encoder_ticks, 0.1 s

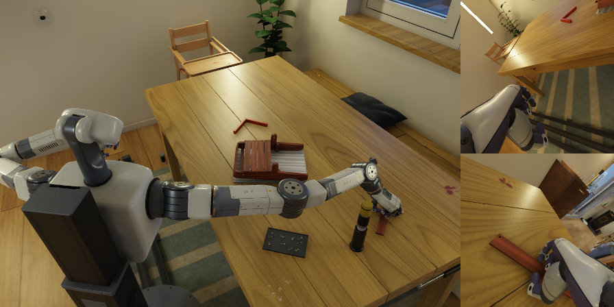R joints 56 73 -57 29 51 -66 70, 356 -895 -4, 0 0 -100, -29 -96 0, 12, tips 17 28 106, 18 65 107, 7 45 62, -10 43 56, -22 42 51. L joints 72 73 -69 130 64 -69 44, 477 252 104, 0 0 -100, -97 26 0, 22, tips 17 -21 106, 17 -72 107, 6 -44 74, -10 -41 66, -21 -39 59. Torso joints 553. Base. Camera -587 -556 1037, 75 19 -63, 19 -98 -7
2683,2882,1400,2376,2625,1300,2845,12,17,28,106,18,65,107,7,45,62,-10,43,56,-22,42,51,2867,2878,1268,3522,2775,1266,2546,22,17,-21,106,17,-72,107,6,-44,74,-10,-41,66,-21,-39,59,553,0,0,2048

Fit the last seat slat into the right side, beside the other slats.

2696,2900,1403,2405,2616,1275,2846,0,18,35,104,19,59,105,7,45,62,-11,43,55,-21,42,51,2866,2879,1268,3522,2776,1267,2545,22,17,-21,106,17,-72,107,6,-44,74,-10,-41,65,-21,-39,59,553,0,0,2048
